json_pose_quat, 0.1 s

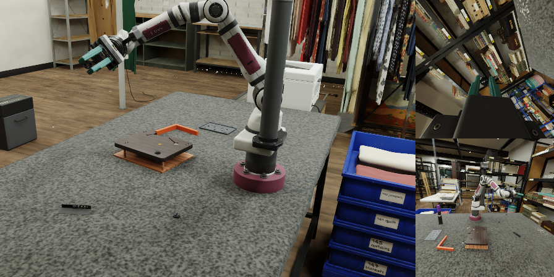R 340 406 411, -24 97 -11, -57 -23 -79, 20. Camera -286 1144 587, 36 -86 -36, -92 -40 4
{"arm": {"position": [0.340, 0.406, 0.411], "rotation": [0.603, -0.728, 0.151, 0.289], "gripper": 0.020}}

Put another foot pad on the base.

{"arm": {"position": [0.361, 0.368, 0.377], "rotation": [0.590, -0.776, 0.127, 0.183], "gripper": 0.000}}
